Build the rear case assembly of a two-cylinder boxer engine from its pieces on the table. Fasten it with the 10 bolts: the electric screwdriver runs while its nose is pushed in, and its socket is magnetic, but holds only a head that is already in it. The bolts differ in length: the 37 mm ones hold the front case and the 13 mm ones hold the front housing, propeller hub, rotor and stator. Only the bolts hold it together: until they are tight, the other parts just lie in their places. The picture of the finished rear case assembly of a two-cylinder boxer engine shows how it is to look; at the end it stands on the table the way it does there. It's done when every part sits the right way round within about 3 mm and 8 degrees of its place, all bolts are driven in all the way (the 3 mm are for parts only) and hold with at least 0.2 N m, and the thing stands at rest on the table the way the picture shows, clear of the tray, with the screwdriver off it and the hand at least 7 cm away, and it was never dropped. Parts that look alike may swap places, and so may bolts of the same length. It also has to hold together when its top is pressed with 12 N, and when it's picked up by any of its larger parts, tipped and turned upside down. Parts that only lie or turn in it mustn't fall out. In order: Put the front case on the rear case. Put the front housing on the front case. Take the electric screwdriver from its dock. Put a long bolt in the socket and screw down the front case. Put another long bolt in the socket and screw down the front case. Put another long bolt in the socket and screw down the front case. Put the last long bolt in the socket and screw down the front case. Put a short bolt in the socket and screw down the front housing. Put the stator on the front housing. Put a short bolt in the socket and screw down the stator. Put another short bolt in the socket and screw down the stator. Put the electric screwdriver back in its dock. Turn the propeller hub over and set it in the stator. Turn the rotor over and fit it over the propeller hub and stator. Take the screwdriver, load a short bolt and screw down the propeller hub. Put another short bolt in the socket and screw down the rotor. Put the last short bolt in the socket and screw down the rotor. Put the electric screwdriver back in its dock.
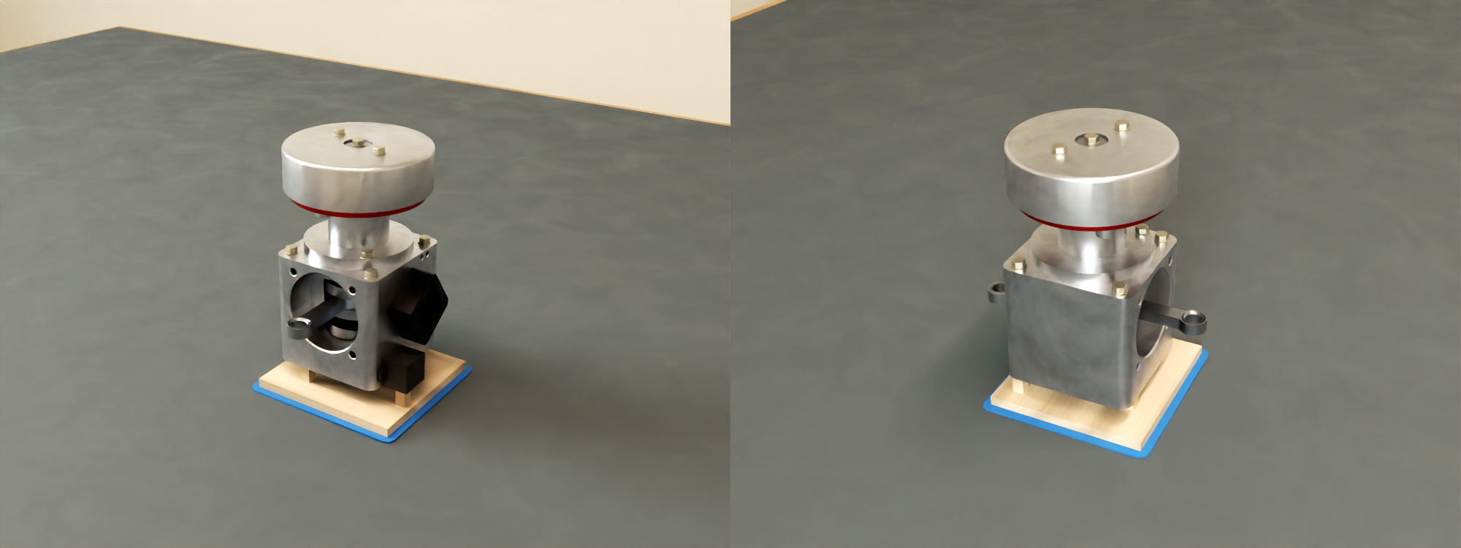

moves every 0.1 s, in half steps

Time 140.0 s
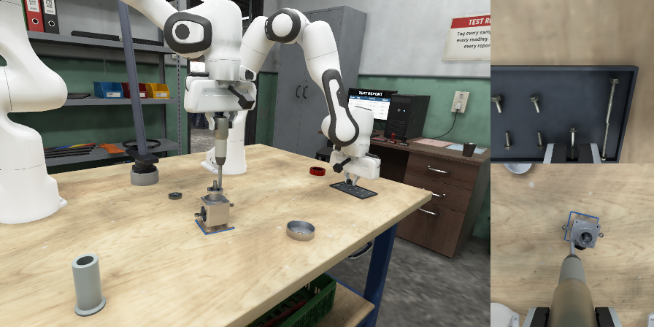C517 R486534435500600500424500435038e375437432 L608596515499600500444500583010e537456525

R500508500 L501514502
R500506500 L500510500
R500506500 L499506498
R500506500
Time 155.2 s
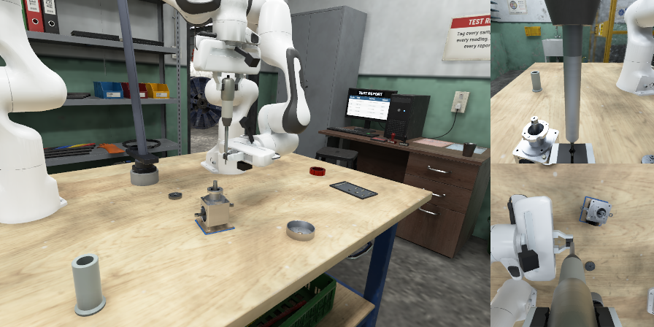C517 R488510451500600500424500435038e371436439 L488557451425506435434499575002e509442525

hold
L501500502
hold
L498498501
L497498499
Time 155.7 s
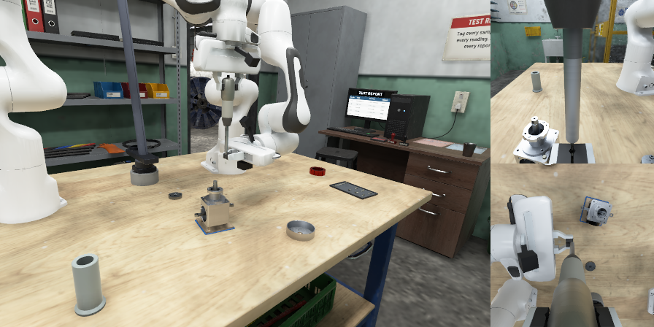C517 R488510451500600501424501435038e370436439 L488556452425506434434499575002e509441525

R500498500
L502498499
L502496499
L500490500
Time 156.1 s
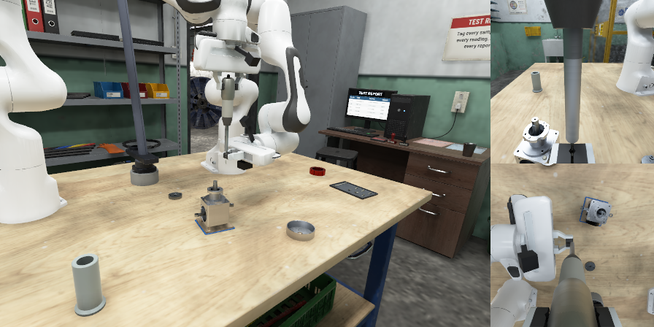C517 R488509451500600500424500435038e371436439 L488556451425506435434499575002e509441525

L500488500
L500488500
L500490500498500501500
L500494500498500501490
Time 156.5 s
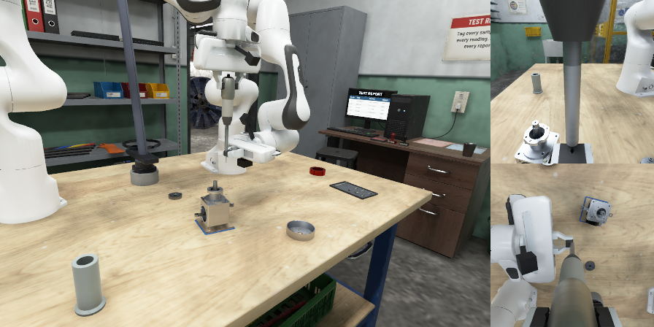C517 R488509451500600500424500435037e371436439 L488554451425506434434500575000e507440527

hold
L500500500
L500504500
L500504500
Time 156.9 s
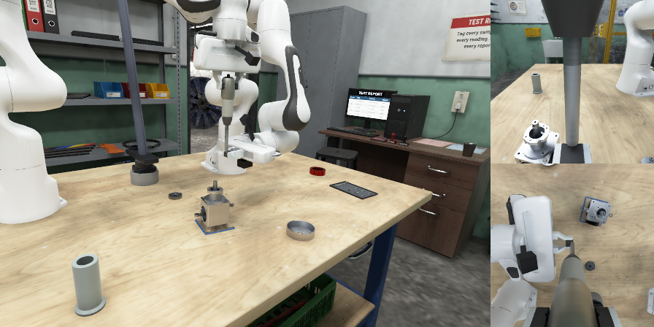C517 R488509451500600500424500435037e371436439 L488555451425506435434500576000e508441526

hold
hold
hold
hold
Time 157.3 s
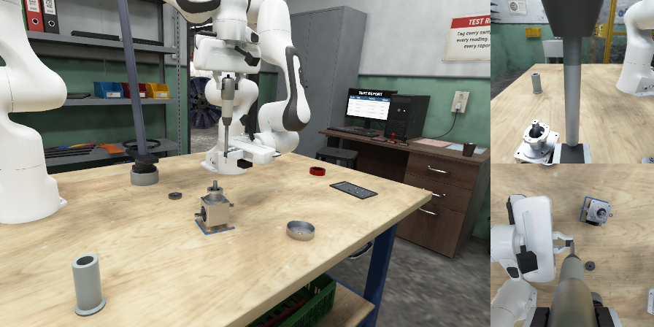C517 R488509451500600500424500435037e371436439 L488555451425505434434500575000e508441526

hold
hold
L500500500500500500514
L500502500
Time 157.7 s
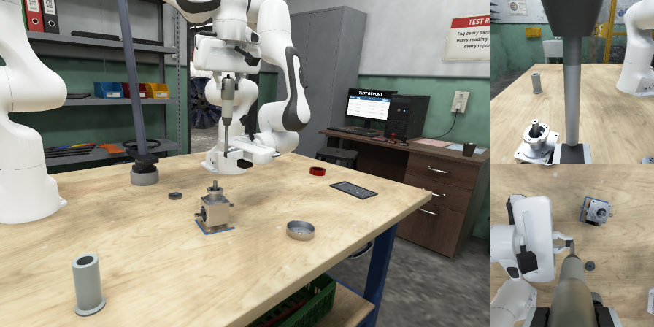C517 R488509451500600500424500435037e371436439 L488555451425505434434500575002e508441526

hold
hold
hold
L505502504
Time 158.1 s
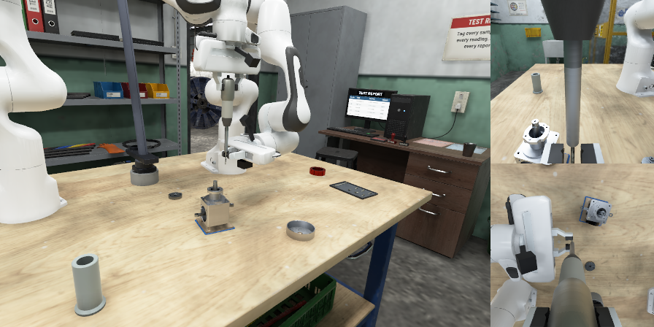C517 R488510452500600500424500435037e371436439 L488555452425505434434500575014e509441526

L509502509
L516502512
L516502512
L513502511
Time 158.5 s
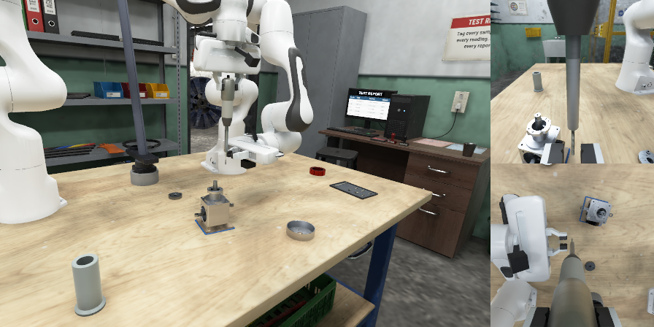C517 R488510451500600500424500435037e371436439 L491556454425505434434500575014e510441526

L508502507
hold
hold
hold
hold
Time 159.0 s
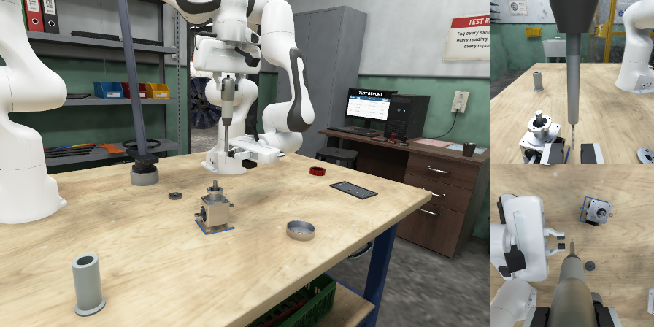C517 R488510451500600500424500435037e371436439 L492556455425505434434500575014e510441526

hold
hold
hold
hold
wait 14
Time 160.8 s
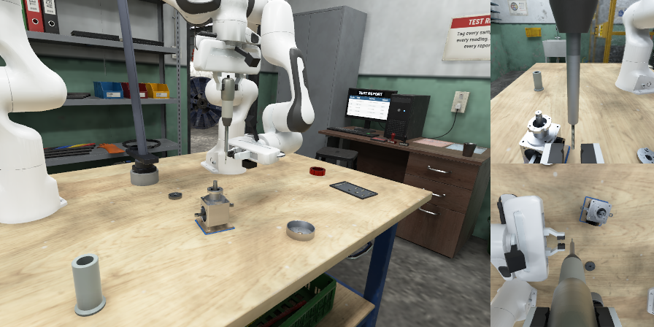C517 R488510451500600500424500435037e371436439 L492556455425505434434500575014e510441526

hold
hold
hold
hold
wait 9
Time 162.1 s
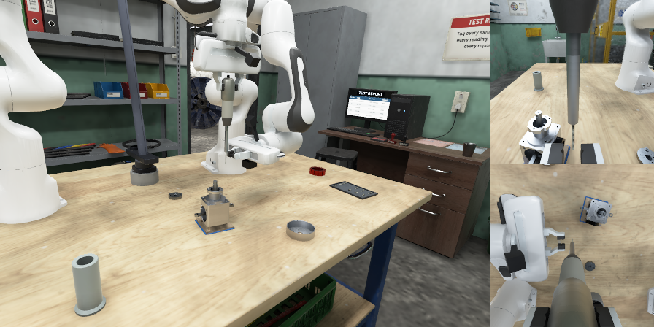C517 R488510451500600500424500435037e371436439 L492556455425505434434500575014e510441526

hold
hold
hold
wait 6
R500498496 L504500503501500497500
